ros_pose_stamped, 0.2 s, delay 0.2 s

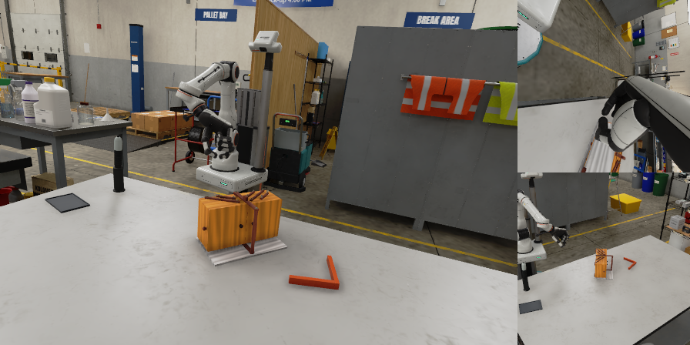R 459 294 192, 40 41 -82, -82 56 -13, 0, tips 25 53 155, 26 81 156, 9 62 105, -14 57 94, -30 56 84. Base. Camera 1332 1049 503, -81 -51 -30, -56 82 10
pose: {position: {x: 0.4593, y: 0.2942, z: 0.1916}, orientation: {x: -0.463, y: 0.834, z: 0.084, w: 0.288}}
gripper: {position: 0.0000}
thumb: {thumb_x: 0.0245, thumb_y: 0.0532, thumb_z: 0.1546}
index: {index_x: 0.0257, index_y: 0.0808, index_z: 0.1563}
middle: {middle_x: 0.0092, middle_y: 0.0618, middle_z: 0.1048}
ring: {ring_x: -0.0141, ring_y: 0.0570, ring_z: 0.0936}
little: {little_x: -0.0304, little_y: 0.0559, little_z: 0.0842}
base: {forward: 0.0000, left: 0.0000, turn_left: 0.000}

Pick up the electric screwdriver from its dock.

pose: {position: {x: 0.4889, y: 0.2039, z: 0.1823}, orientation: {x: -0.375, y: 0.848, z: 0.070, w: 0.367}}
thumb: {thumb_x: 0.0245, thumb_y: 0.0533, thumb_z: 0.1546}
index: {index_x: 0.0254, index_y: 0.0807, index_z: 0.1562}
middle: {middle_x: 0.0092, middle_y: 0.0618, middle_z: 0.1050}
ring: {ring_x: -0.0141, ring_y: 0.0575, ring_z: 0.0940}
little: {little_x: -0.0303, little_y: 0.0553, little_z: 0.0835}
base: {forward: -0.0001, left: 0.0001, turn_left: 0.000}
